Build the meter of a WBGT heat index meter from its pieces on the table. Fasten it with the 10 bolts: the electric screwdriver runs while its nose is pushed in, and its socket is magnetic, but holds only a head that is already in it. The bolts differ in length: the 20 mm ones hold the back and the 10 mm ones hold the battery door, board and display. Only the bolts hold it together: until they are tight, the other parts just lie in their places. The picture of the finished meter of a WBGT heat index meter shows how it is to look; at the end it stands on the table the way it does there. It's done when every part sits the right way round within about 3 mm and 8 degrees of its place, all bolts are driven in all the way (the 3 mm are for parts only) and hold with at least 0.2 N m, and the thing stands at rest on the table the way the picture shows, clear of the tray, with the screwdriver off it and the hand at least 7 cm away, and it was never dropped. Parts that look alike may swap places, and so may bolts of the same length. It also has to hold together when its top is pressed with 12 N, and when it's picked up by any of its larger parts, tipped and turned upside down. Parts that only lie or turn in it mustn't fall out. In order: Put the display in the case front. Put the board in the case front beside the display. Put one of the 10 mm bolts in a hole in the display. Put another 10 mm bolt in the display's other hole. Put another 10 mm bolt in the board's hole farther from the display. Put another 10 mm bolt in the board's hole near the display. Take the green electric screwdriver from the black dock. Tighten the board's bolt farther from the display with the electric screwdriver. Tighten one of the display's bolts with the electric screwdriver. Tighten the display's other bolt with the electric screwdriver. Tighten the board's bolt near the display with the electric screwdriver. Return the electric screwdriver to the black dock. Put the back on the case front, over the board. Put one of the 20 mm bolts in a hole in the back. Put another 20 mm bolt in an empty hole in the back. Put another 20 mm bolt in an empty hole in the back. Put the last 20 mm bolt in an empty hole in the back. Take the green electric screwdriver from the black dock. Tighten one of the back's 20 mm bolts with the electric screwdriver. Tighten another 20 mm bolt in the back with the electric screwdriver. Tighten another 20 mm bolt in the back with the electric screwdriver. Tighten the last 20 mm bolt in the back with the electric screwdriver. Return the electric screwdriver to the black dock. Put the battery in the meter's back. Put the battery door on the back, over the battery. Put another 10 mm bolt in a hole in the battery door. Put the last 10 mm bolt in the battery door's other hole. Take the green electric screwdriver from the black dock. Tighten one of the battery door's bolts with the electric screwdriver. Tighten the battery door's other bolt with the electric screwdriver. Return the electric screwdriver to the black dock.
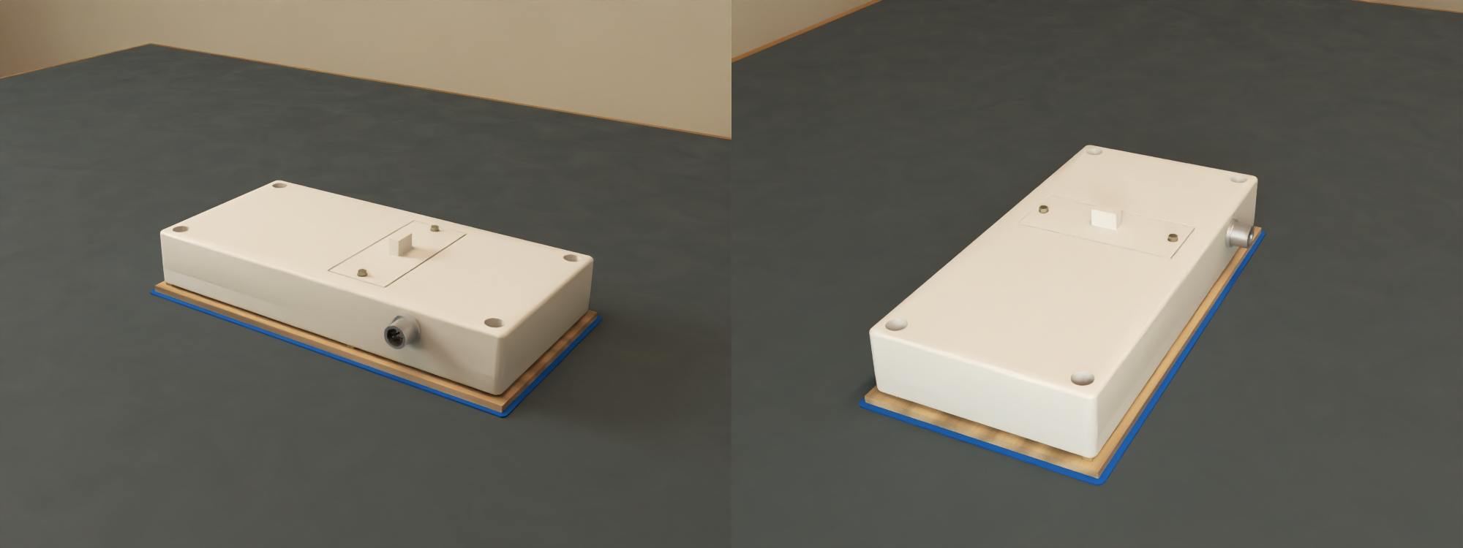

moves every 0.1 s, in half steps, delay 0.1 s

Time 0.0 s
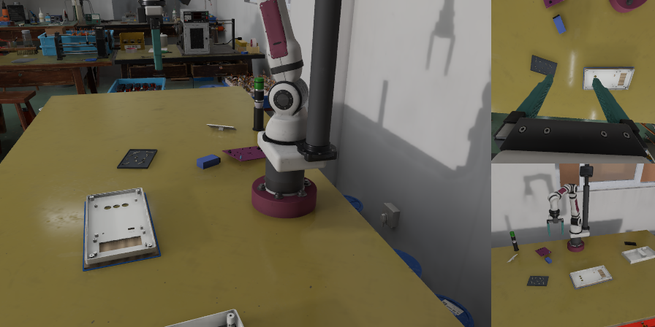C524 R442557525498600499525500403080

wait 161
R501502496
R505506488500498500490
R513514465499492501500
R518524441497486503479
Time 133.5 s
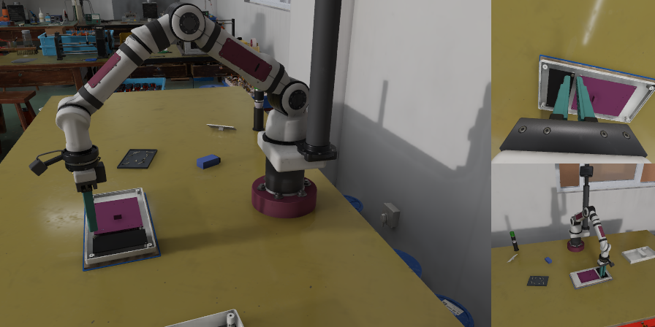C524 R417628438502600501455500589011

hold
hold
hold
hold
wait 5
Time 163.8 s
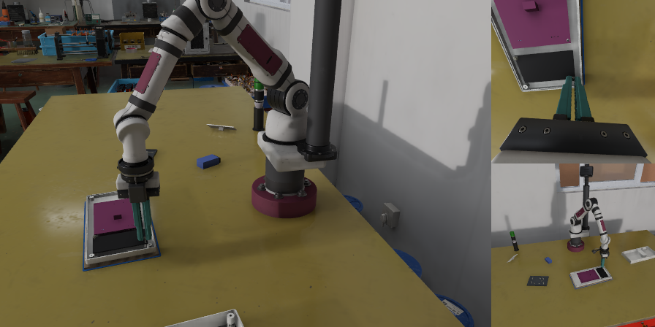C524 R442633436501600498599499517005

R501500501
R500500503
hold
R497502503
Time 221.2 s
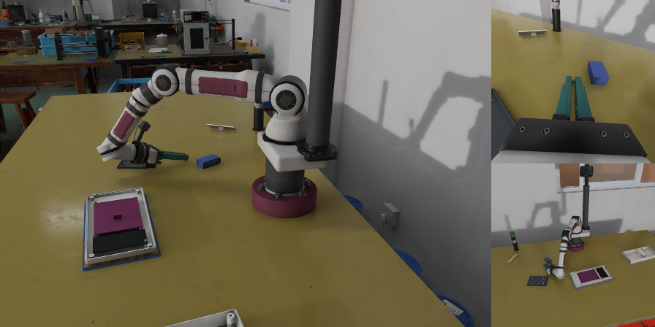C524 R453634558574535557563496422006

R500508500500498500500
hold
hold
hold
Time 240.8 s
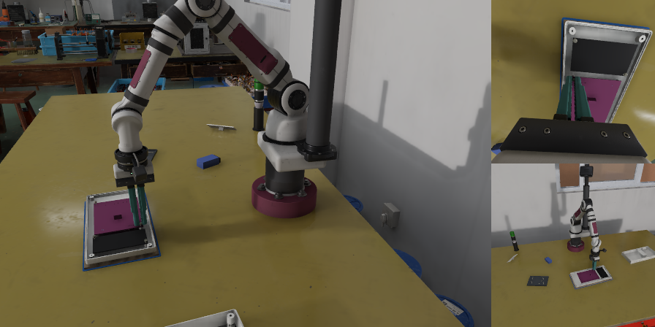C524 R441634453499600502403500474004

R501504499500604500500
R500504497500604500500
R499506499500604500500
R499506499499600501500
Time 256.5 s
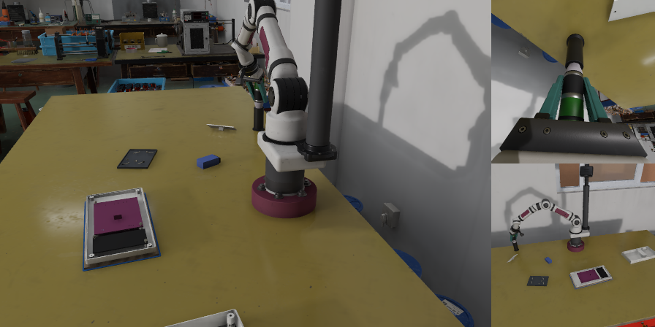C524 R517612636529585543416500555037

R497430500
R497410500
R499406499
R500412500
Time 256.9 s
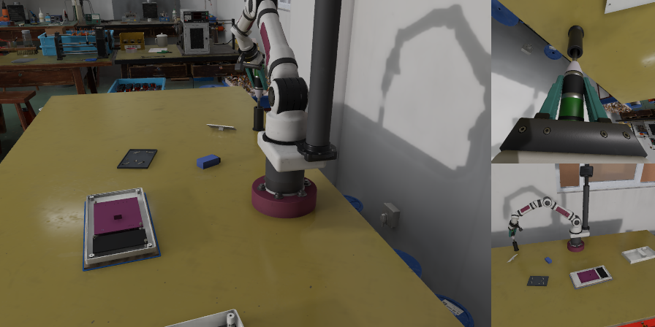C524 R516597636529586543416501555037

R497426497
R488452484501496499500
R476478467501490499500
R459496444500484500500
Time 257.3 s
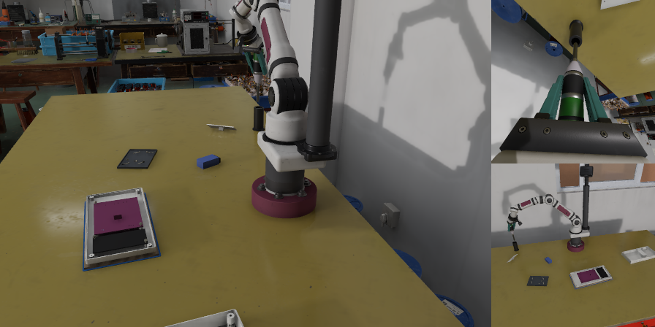C524 R515585634528585544415501553037

R444504425499480501500
R438508414497478500500
R438510411497478500500
R435510408497478500500
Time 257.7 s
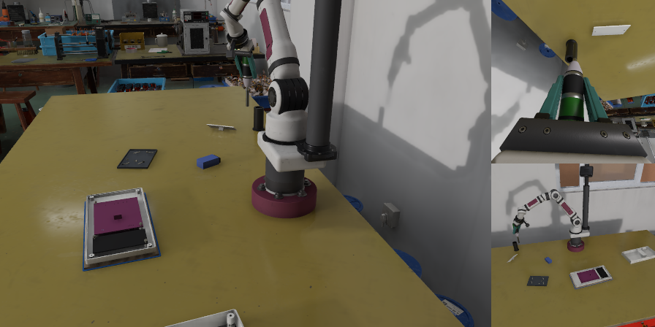C524 R503586619522585548408501540037

R432512408497478500500
R429510408497476500500
R429510411497476500500
R431508410497476500500
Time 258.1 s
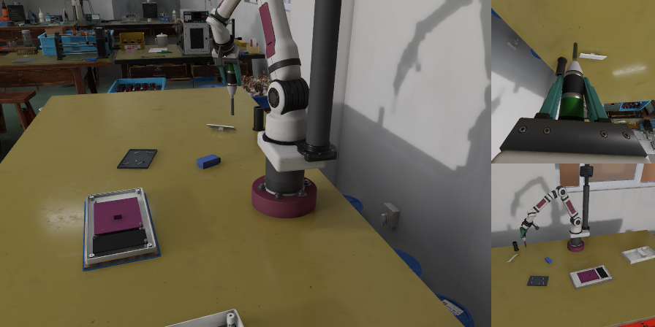C524 R489588600514585551403501524037

R432508408496476502500
R432510405496476502500
R432512405497476500500
R432512408499476501500
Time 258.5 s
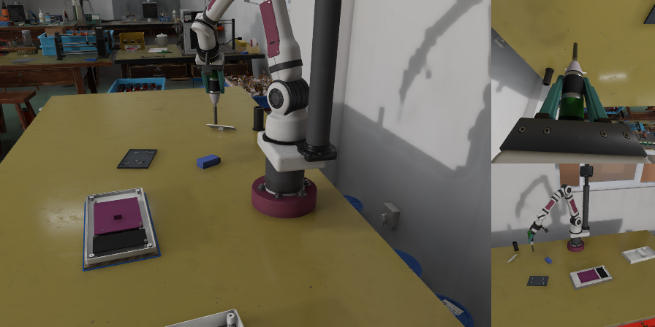C524 R475590582505585552400502507037

R432512411499476501500
R433510410497476500500
R436508407497476500500
R435510405496476502500
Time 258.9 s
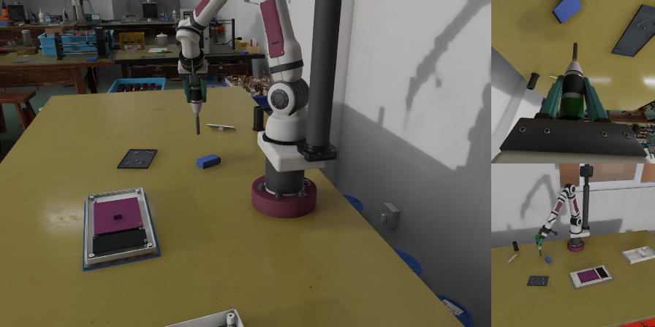C524 R461592563497585553400502490037

R432512408496476502500
R432514408497476500500
R433512407499476501500
R433512404497476500500
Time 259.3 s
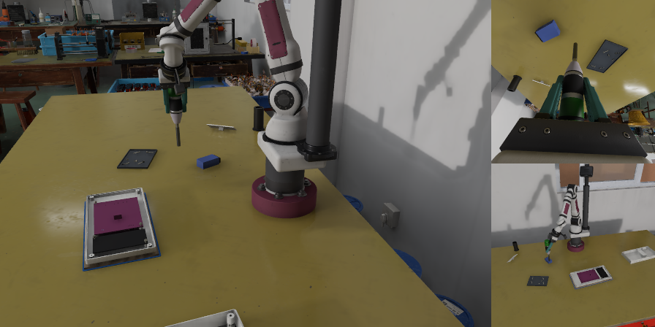C524 R448595544488585551403502474037

R433512404497474500500
R432512405497474500500
R432510405499476501500
R432510408497476500500
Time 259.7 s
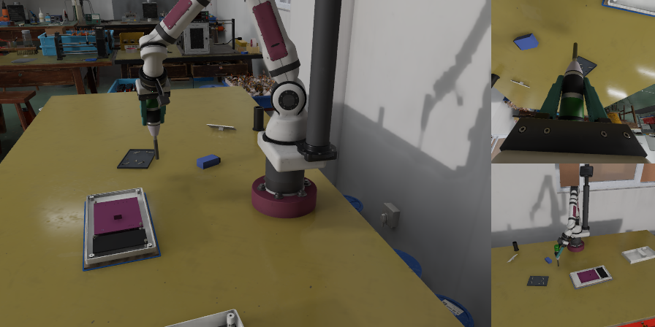C524 R434597525480585548409502458037

R432508408497474500500
R431508410497474503500
R431508410497476503500
R431510407499476501500
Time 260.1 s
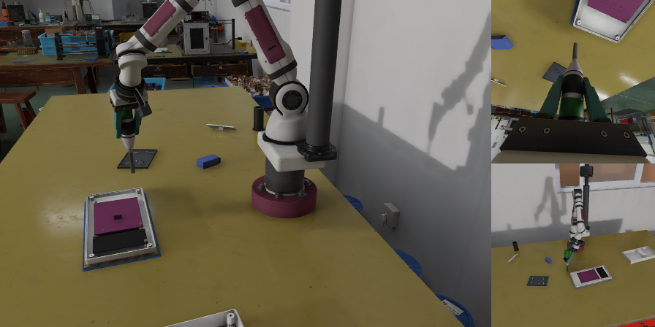C524 R420599507472586543418502443037

R433508407497476500500
R438506411499476501500
R447504419499478501500
R462504444499484501500
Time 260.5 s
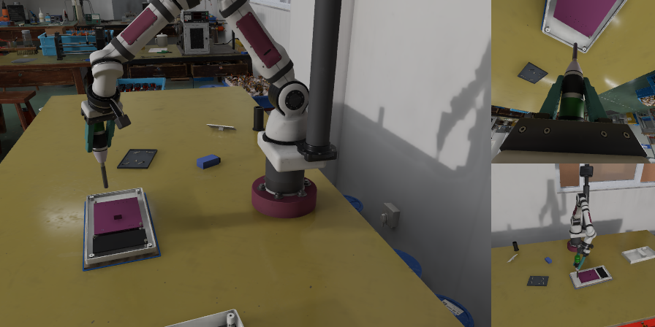C524 R407601488466586538428502431037

R477502466
R489500485
hold
hold
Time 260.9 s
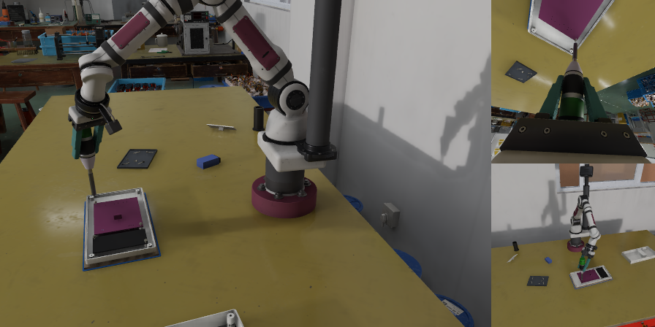C524 R403602482463586536431501427037

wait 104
R500500500
R500502500
R500504500
R500506500
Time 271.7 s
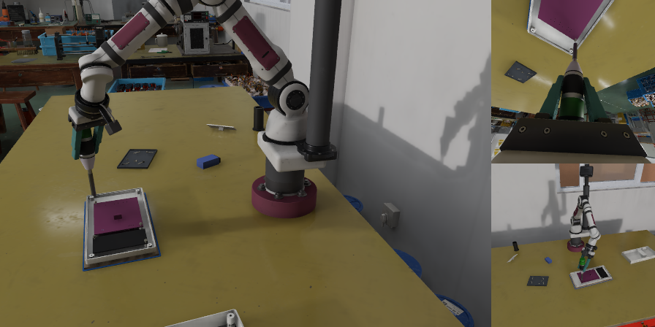C524 R402602482463586536431501427037

R500508500
R503508500
R503508500
R500510500
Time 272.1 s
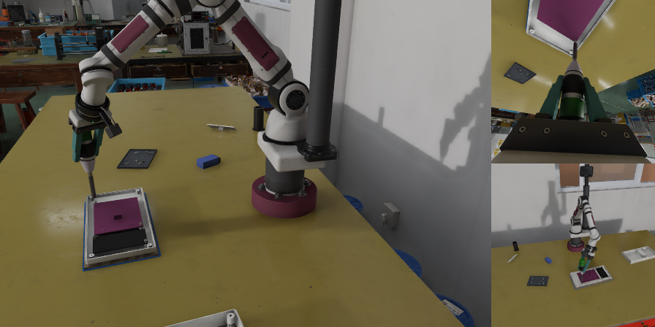C524 R403604482463586536431501427037

R500510500501498501500
R500508500
R500504500500500500500
R500502500
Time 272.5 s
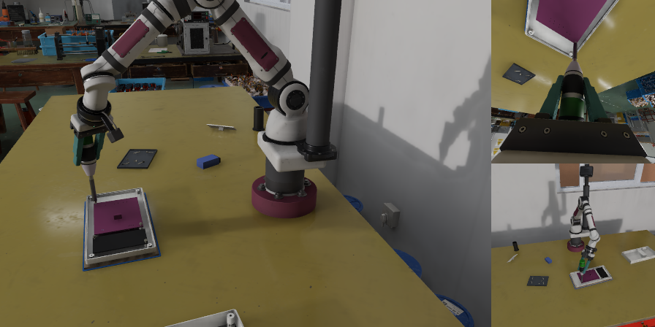C524 R403606482462585536432501427037

R500502500
R501504499
R501506499
R501508499
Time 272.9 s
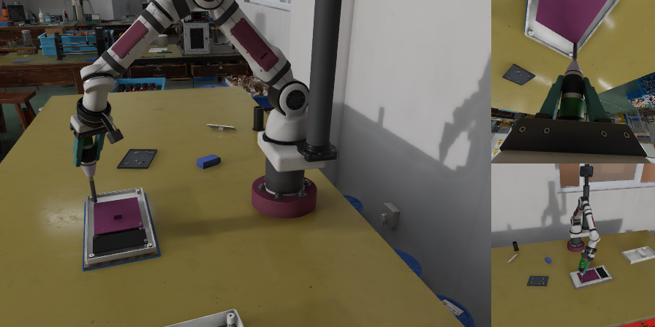C524 R402607482463586536432501427037

R501508501
R501510501
hold
R500508500
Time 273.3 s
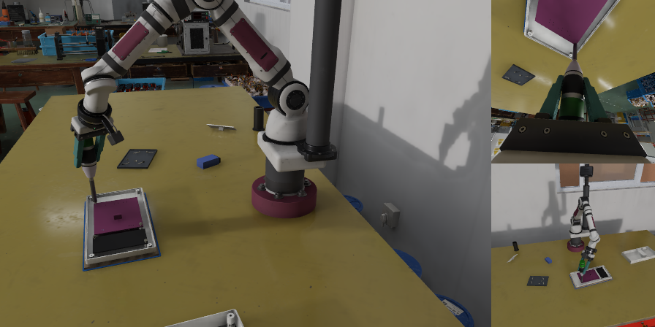C524 R403608482463585536432501427036

hold
hold
hold
hold
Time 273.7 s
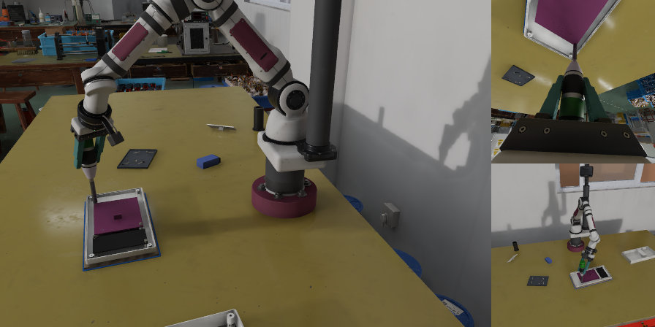C524 R403608482463585536432501427037

hold
hold
R501506501
hold
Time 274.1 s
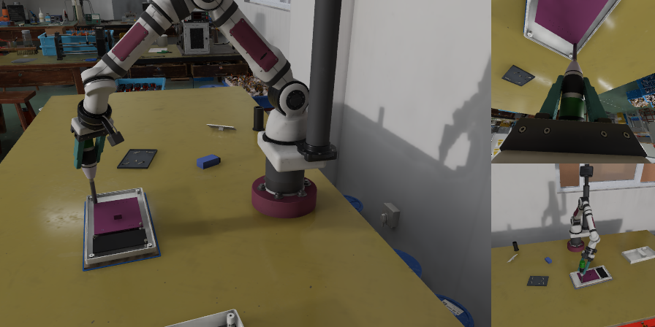C524 R403608482463586536432501427037

hold
hold
hold
R500506503
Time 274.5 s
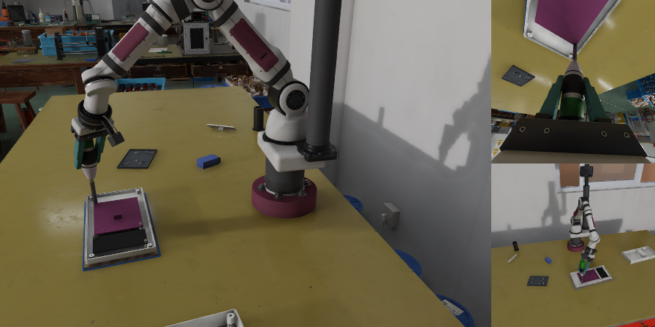C524 R403608482462585536432501427037

hold
hold
R500504500
hold
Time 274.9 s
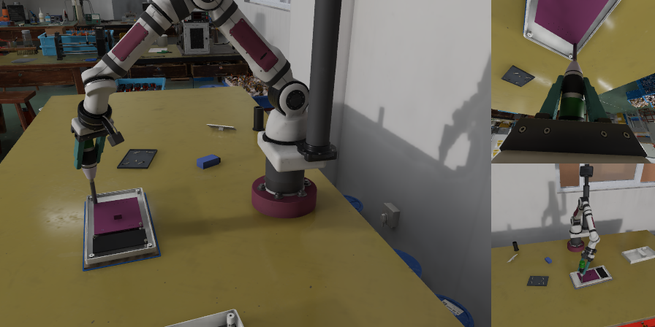C524 R403609482463586535432500427037

R500506500
hold
hold
hold
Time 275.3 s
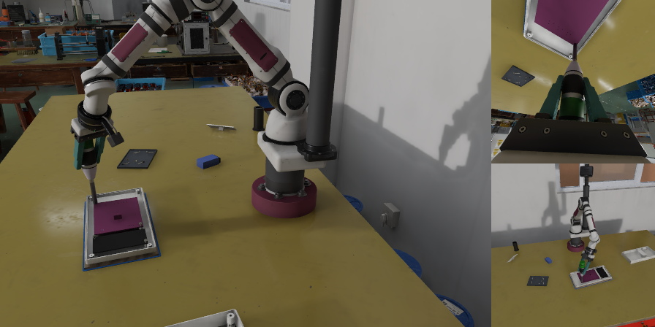C524 R403609482463586536432501427037

hold
R501504501
hold
R501506501
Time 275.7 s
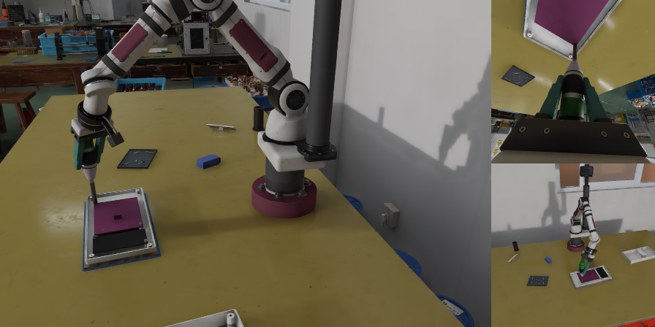C524 R403609482463586536432501427037

hold
hold
hold
hold
